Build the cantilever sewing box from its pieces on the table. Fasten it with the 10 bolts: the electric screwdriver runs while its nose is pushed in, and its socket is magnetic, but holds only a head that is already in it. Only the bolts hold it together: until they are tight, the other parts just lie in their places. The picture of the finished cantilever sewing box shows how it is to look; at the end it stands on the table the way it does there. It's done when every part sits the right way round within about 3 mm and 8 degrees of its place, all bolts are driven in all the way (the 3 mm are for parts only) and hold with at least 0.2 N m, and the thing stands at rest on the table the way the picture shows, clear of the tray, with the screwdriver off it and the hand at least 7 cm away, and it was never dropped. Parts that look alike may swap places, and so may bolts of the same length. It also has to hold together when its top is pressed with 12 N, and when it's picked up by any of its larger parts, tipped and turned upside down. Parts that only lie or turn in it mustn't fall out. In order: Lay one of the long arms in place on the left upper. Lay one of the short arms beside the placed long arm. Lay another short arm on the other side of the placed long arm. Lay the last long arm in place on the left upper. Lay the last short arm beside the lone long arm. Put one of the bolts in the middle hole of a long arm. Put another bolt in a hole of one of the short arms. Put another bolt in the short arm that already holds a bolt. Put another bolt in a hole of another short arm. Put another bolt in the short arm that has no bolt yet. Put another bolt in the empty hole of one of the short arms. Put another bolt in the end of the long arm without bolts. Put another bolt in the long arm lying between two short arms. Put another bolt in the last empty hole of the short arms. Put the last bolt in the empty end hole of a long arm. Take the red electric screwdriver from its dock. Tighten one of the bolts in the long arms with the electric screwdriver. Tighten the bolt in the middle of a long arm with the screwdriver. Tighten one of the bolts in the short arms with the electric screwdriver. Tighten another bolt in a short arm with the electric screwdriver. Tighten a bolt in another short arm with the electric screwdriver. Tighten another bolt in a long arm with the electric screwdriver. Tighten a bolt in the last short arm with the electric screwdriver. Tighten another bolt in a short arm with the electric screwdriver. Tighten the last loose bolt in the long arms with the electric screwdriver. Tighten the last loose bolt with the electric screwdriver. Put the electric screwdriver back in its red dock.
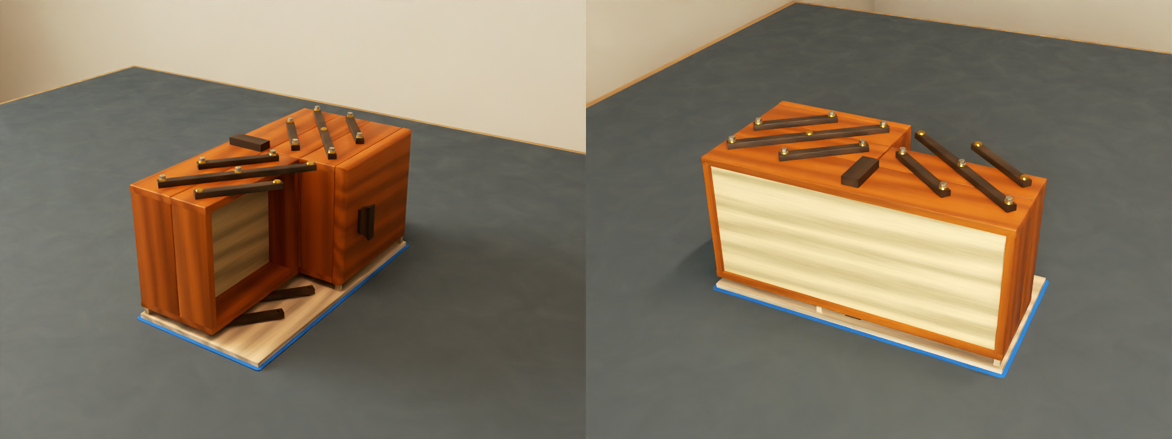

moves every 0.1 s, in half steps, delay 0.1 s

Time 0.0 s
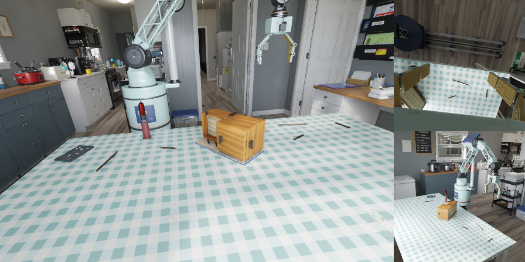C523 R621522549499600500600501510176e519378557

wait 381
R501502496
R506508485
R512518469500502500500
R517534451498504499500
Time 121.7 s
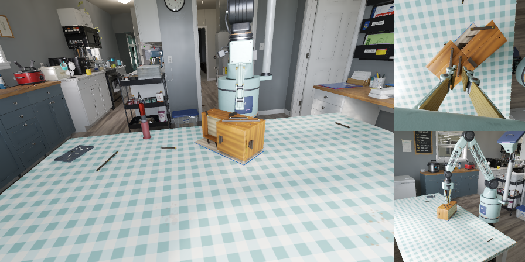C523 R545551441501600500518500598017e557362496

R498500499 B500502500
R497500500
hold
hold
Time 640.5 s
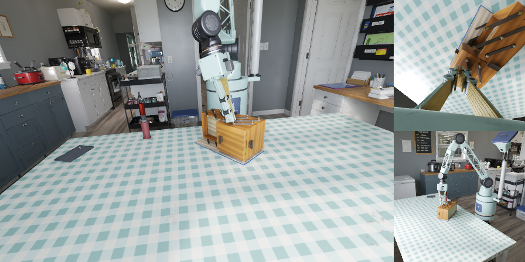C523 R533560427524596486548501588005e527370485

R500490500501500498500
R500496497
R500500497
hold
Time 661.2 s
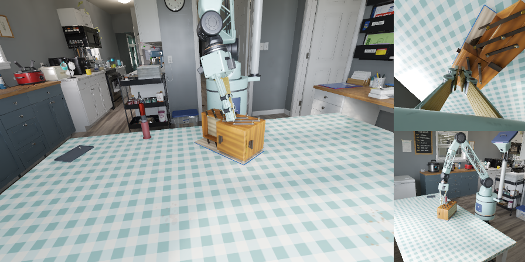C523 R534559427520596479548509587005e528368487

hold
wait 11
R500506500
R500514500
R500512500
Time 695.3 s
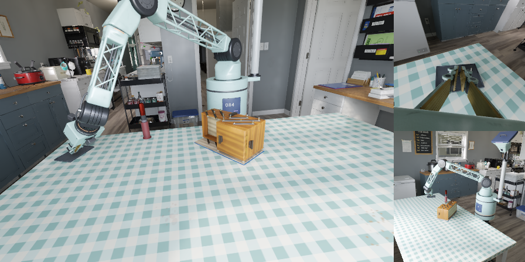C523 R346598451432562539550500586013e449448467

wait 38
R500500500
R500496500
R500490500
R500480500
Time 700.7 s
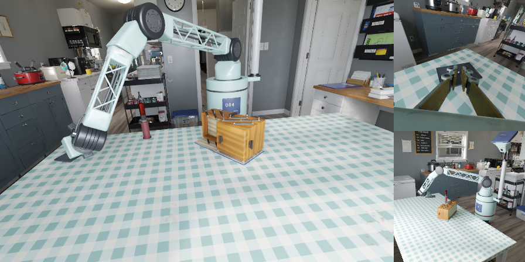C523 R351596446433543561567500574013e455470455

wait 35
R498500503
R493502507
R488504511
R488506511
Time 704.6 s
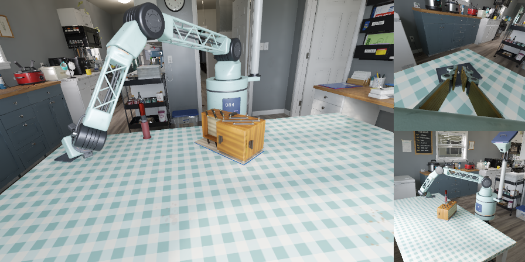C523 R350597447433543561567500574013e454470456

R489506509
R490506508
R493504507
R498504503
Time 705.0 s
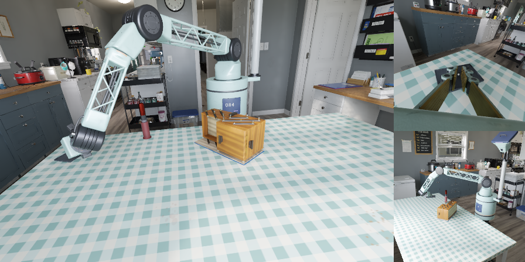C523 R347598450433543561567500574013e452471457

R500506500
R500508500
hold
hold
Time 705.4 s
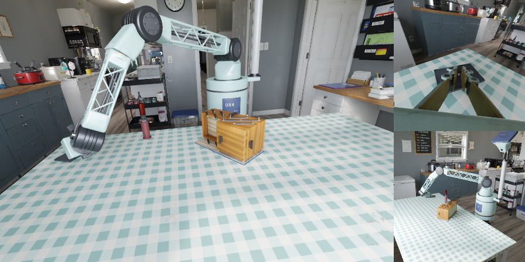C523 R347599450433543561567500574013e452472457

R500502500500500500494
R500502500500500500494
R500502500498500499494
hold
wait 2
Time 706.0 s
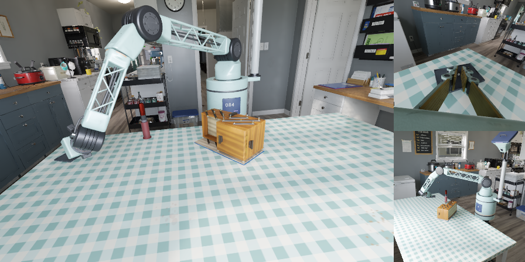C523 R347599450433543560567501574013e452471457

hold
R500502500500500500493
R500502500
hold
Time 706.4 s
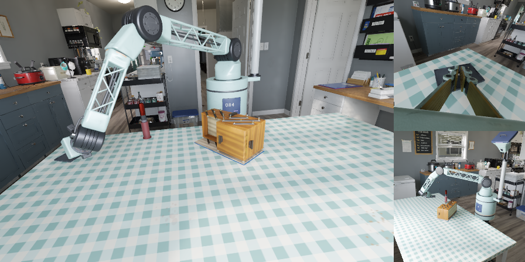C523 R347599450433543561567500574005e452472457

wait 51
R500498500
R500492500
R503478500
R506464499500500497500
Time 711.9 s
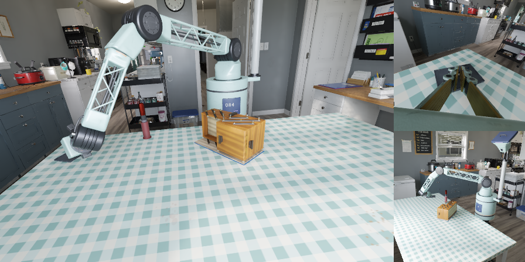C523 R347596450433543560567501574005e452469457

R524452497496498492500
R548448495492498487500
R573448490490498483500
R586454489489498478500
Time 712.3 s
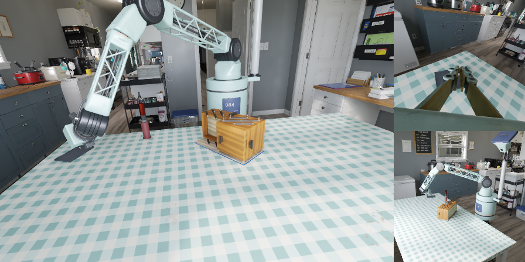C523 R357586448433550555564500577005e458450458

R595458491490498476500
R597462490488500475500
R599468489487500476500
R600470490488500475500
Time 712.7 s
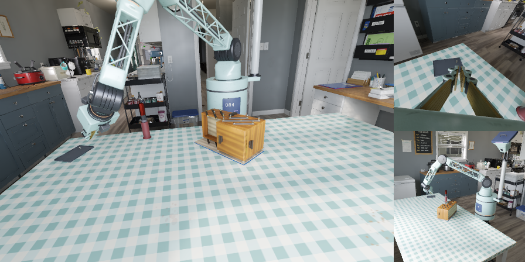C523 R378578446439564547560498580005e469427462

R602472487488498475500
R601474485488498475500
R600476487488498475500
R600476490488498475500
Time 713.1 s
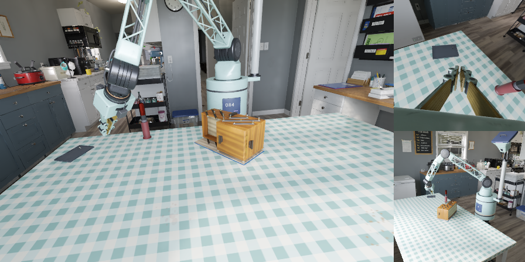C523 R400572443447576538556497583005e481409466

R603478489488498475500
R604478488488498475500
R602480487488496475500
R601480485487496474500
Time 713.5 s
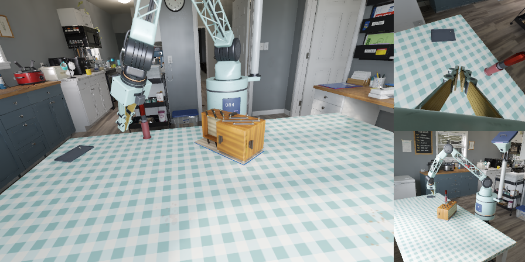C523 R426566440459587528551497586005e492395472

R604480485487496474500
R604482488488496475500
R604482488490496473500
R602482487490496473500
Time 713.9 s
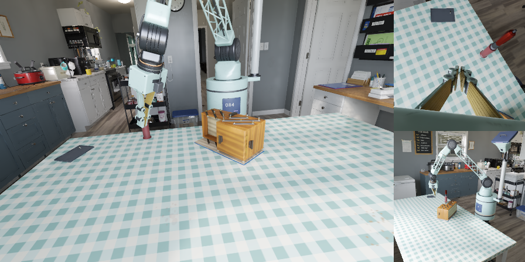C523 R446563438470593519547497588005e501384478

R601484485487496474500
R604486485487494474500
R604486485487494474500
R604486485488496475500
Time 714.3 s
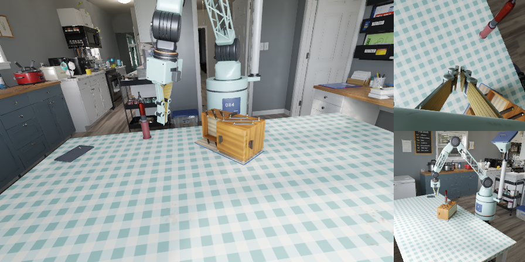C523 R469559435484598510543498590005e510376484

R604486485488494475500
R604488485487494474500
R605488486487494474500
R607488487488494472500
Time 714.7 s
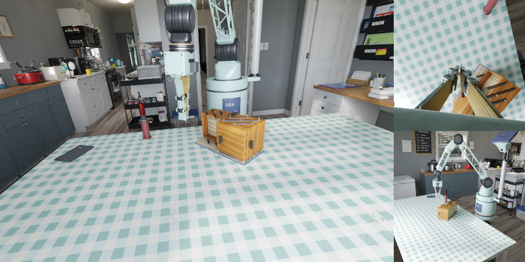C523 R492556432498600500538501592005e517370488

R605488486487494474500
R602490487487494474500
R605492486487494474500
R604492485487494474500
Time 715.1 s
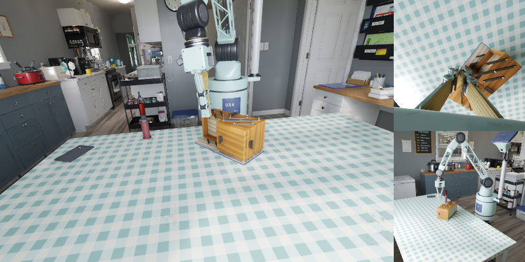C523 R515554429513599492535503594005e524367491

R595498486489494478500
R579504489489494480500
R552514492493496485500
R525522496
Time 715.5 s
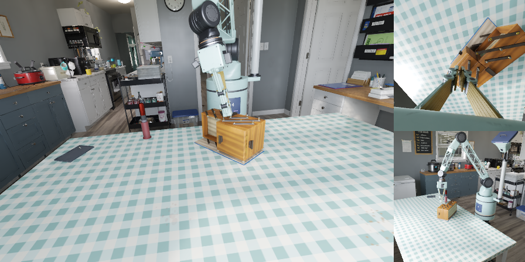C523 R532554427523596486532506595005e528367489

R510522497500500493500
R501514498
R498506499498500499500
hold
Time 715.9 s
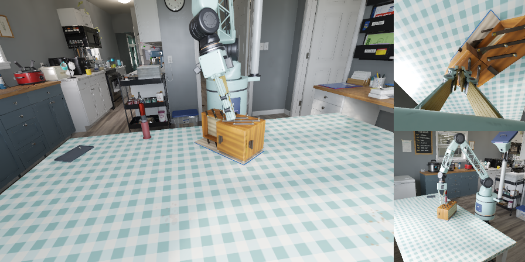C523 R533558427526595486532505595005e526370486

hold
hold
hold
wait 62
R500500500503500500500
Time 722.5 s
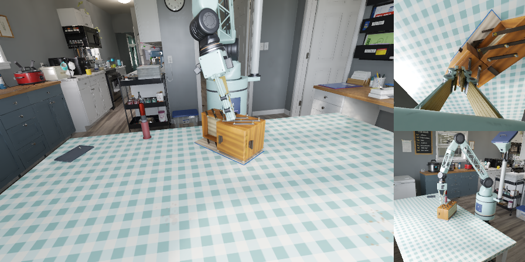C523 R533558427526595486532506595005e526370486

hold
R500500500503500500500
hold
hold
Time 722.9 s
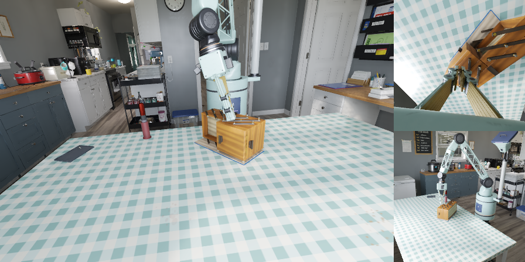C523 R533558427526596487532504595005e526370486

hold
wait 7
R500508500
R500516500
hold
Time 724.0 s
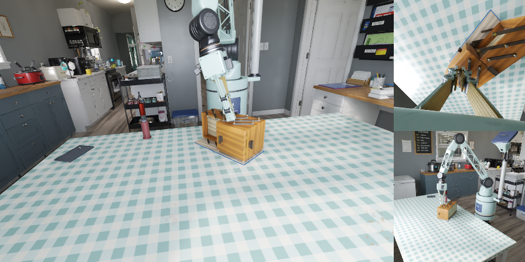C523 R533559427526596488532504595005e525371484

R500504500
R500500500
hold
hold
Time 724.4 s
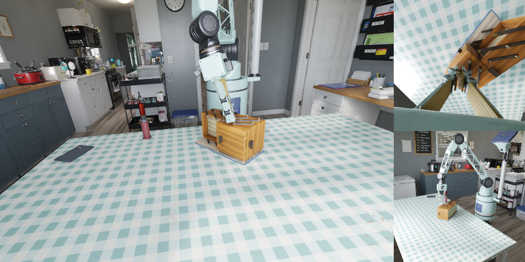C523 R533560427526596487532504595005e525371484

hold
hold
hold
R500502500
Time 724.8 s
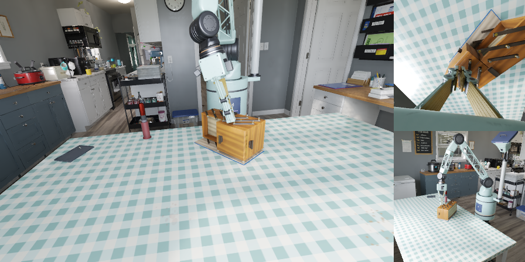C523 R533560427526596487532504595005e525371484

R501504498
R501506498
hold
hold
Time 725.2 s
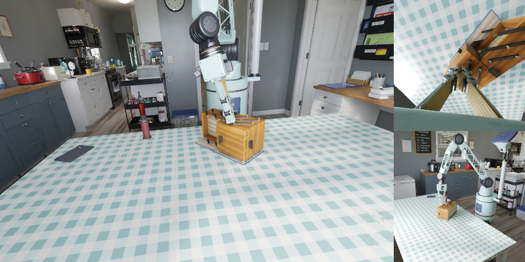C523 R533561427526596487531504595005e525372483

R501502498500500500514
R501502498500500500507
hold
hold
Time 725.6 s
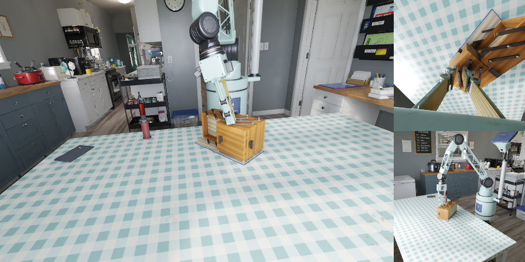C523 R533561426526596487531504595013e525372483

hold
hold
hold
hold
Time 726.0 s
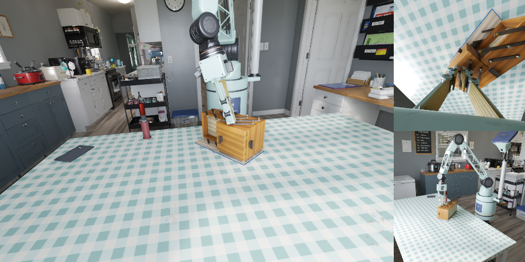C523 R533561426526596487531504595013e525372483

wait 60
R500498500
R499488502
R499476502
R499462502
R500456500
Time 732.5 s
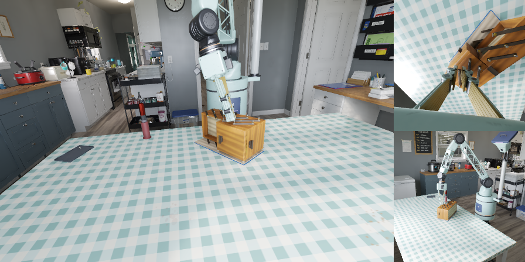C523 R533555427526596487532504595013e526369487

R500460500
R502472501
hold
R500498500
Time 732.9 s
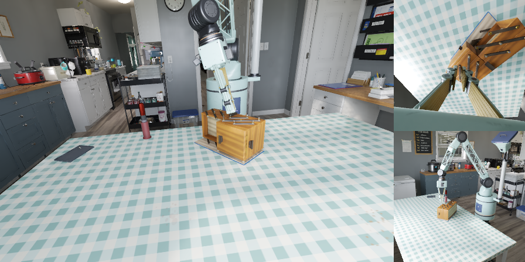C523 R533550427526596487532504595013e528365492

hold
hold
hold
B500494500
B500481500
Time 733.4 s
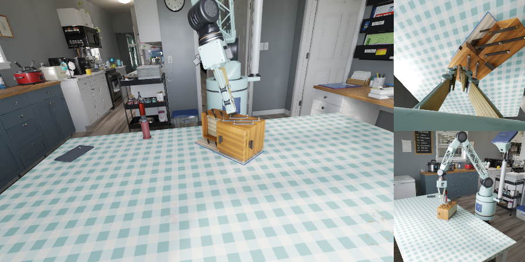C523 R533550427526596487531504595013e527365492

B500466500
B500457500
B500457500
B500466500
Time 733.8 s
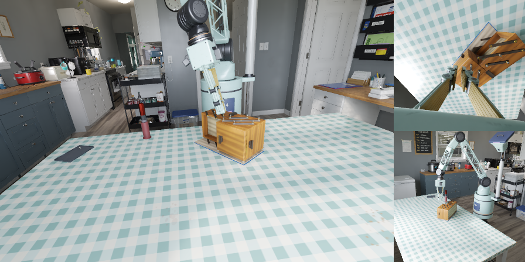C523 R516550425526596487532504595013e510365490

B500482500
hold
hold
hold
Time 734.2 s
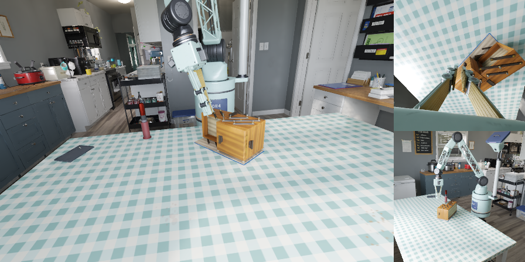C523 R511550425527595487531504595013e506365490

hold
hold
hold
hold
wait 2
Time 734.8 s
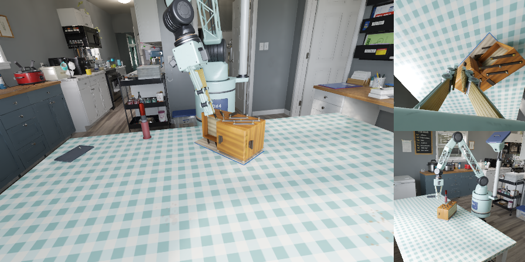C523 R511550425526596487531504595013e506365490

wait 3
R500498500e503504510
hold
Re506510519
Re508514523
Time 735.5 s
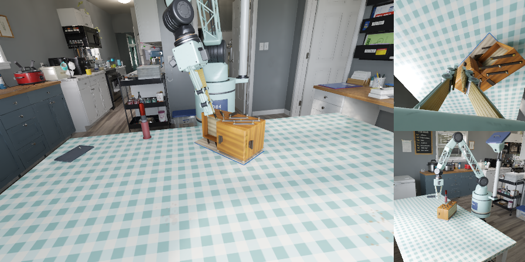C523 R511549424526596487532504595013e507366492

Re509518526
Re508516527
Re508518527
Re509522529
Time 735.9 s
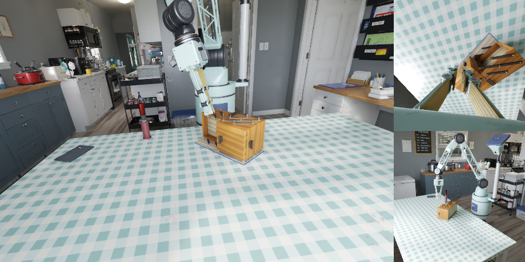C523 R511549425526596487532504595013e509370498

Re510524531
Re510524531
Re508524530
Re509526529
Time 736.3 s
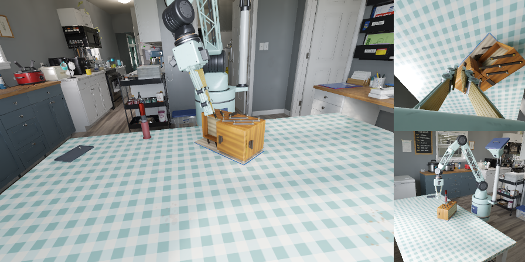C523 R511549425526596487531504595013e511375505

Re509528529
Re508526527
Re507526525
Re507524522
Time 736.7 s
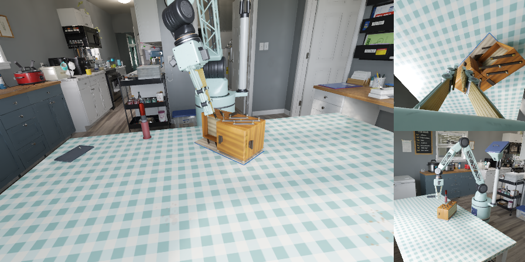C523 R511549425526596487531504595013e513381512

Re505522518
Re504520515
R500502500
R500502500e501514508
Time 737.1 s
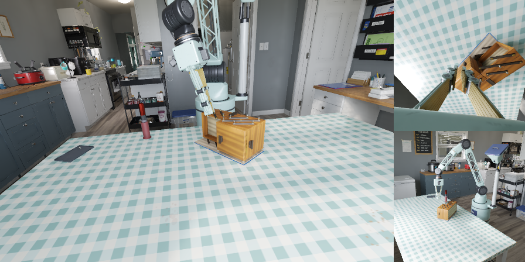C523 R511549425526596487531504595013e514385515

hold
hold
R500500500
hold
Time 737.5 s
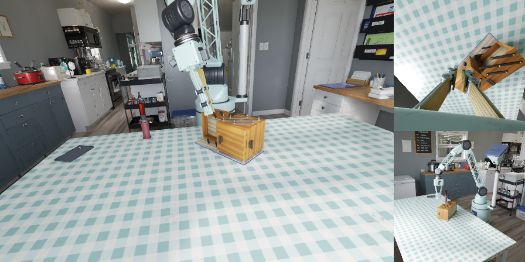C523 R511549425526596487531504595013e514386516

hold
hold
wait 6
R496500502500502500500
R484502506502508497500
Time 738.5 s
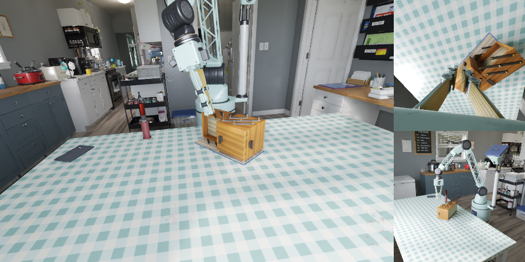C523 R511550425526596487532504595013e514386516

R464504509506518495500
R441506515512532489500
R426504521518544485500
R416506522522550483500
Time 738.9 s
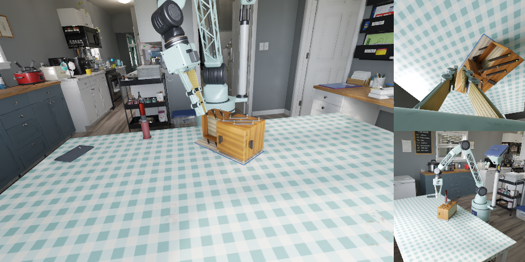C523 R499550428531594489553493585013e506387515

R415510523524552483500
R413514522524554483500
R413514522524554483500
R413514522525552481500
